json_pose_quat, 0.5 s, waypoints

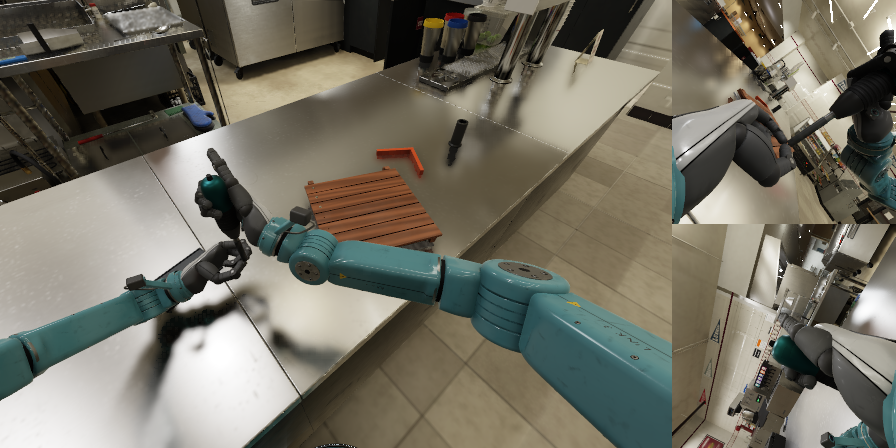R 461 231 306, -28 88 39, 95 32 -3, 0, tips 66 96 78, 20 29 81, 5 25 66. L 474 172 118, -21 -96 19, -98 21 0, 0, tips 17 -39 105, 19 -56 107, 6 -45 62. Base. Head 0 48. Camera 151 0 591, 67 0 -74, 0 -100 0
{"right": {"position": [0.461, 0.231, 0.306], "rotation": [0.683, -0.332, -0.439, -0.479], "gripper": 0.000, "thumb": [0.066, 0.096, 0.078], "index": [0.020, 0.029, 0.081], "middle": [0.005, 0.025, 0.066]}, "left": {"position": [0.474, 0.172, 0.118], "rotation": [0.600, 0.401, -0.496, 0.483], "gripper": 0.000, "thumb": [0.017, -0.039, 0.105], "index": [0.019, -0.056, 0.107], "middle": [0.006, -0.045, 0.062]}, "base": [0.000, 0.000, 0.000], "head": [-0.001, 0.839]}

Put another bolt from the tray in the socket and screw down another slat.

{"right": {"position": [0.461, 0.231, 0.307], "rotation": [0.683, -0.333, -0.440, -0.479], "thumb": [0.065, 0.096, 0.080], "index": [0.021, 0.030, 0.070], "middle": [0.005, 0.029, 0.060]}, "left": {"rotation": [0.599, 0.401, -0.497, 0.483], "gripper": 0.009, "thumb": [0.018, -0.030, 0.106], "index": [0.018, -0.063, 0.107], "middle": [0.006, -0.044, 0.072]}}
